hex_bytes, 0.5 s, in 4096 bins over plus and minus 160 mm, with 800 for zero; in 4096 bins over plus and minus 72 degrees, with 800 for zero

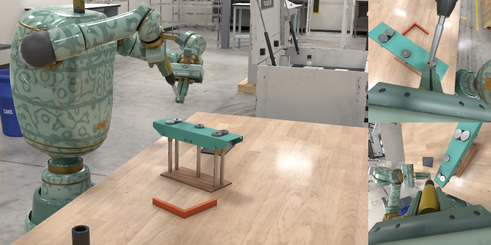R -54 259 1591, 24 70 67, 1 69 -73, 34. L -9 388 1725, -20 80 -56, -94 0 34, 3. Base. Camera 635, 0 26 97, 100 -1 0

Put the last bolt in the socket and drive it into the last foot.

7D87FB8807FC7FE74CC8080C7F77F3800800800FFF800800800
